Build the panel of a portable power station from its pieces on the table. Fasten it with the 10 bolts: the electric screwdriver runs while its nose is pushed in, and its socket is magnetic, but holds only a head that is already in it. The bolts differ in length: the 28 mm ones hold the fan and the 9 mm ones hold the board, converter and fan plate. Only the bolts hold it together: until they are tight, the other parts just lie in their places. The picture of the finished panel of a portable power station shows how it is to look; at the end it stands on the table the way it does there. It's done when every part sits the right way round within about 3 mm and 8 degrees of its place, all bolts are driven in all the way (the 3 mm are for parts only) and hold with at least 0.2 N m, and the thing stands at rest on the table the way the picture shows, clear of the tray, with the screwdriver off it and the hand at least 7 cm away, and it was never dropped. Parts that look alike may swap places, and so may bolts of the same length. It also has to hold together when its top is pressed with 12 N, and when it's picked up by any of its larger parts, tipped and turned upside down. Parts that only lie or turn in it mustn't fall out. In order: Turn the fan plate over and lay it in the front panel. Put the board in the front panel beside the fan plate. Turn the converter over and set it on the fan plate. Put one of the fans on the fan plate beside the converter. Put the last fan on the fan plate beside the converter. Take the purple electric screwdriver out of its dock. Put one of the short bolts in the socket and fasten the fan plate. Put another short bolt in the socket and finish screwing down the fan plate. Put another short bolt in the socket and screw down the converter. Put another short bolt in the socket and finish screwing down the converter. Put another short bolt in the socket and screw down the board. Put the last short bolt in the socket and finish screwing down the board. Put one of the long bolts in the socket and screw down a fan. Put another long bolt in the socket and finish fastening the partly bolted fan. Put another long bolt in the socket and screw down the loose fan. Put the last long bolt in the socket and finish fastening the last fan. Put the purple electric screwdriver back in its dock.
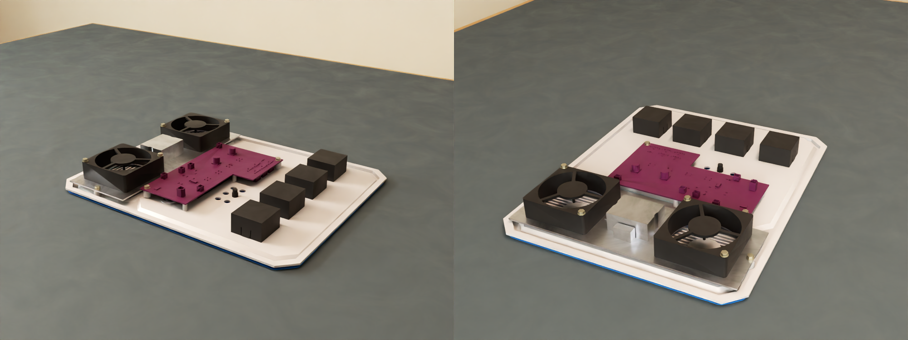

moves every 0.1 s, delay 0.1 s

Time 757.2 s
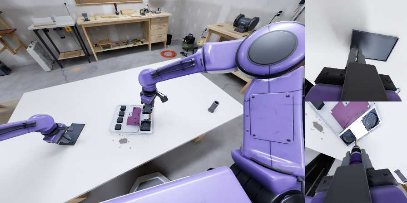C550 R500621339500600501545499590032e561524301 L372659307496600501503499600009e380547243

R500506500
R500506500
R500506500
R500505500
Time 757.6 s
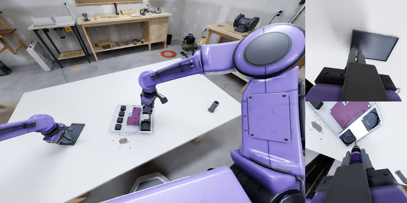C550 R500623339500600501545499589032e560525302 L372659307496600501503499600009e380547243

R500505500
R501506500
hold
R500503500
